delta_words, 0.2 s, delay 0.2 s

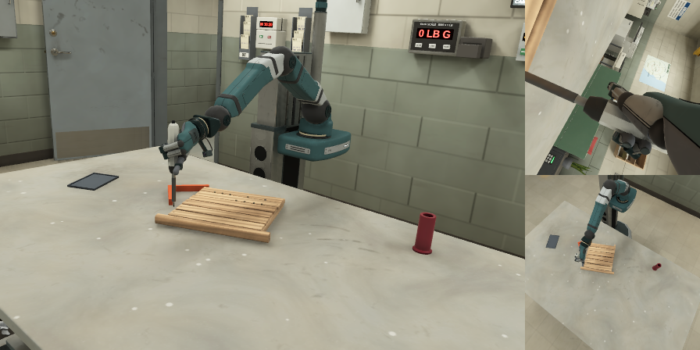R -265 318 1148, -89 36 -28, 26 -9 -96, 0, tips 63 97 78, 21 32 69, 5 34 63. Base. Camera 501, 2 29 96, 100 -6 0

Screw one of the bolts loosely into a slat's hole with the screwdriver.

R down 6 near 2 tipaway 0t501499501i501502495m500504492
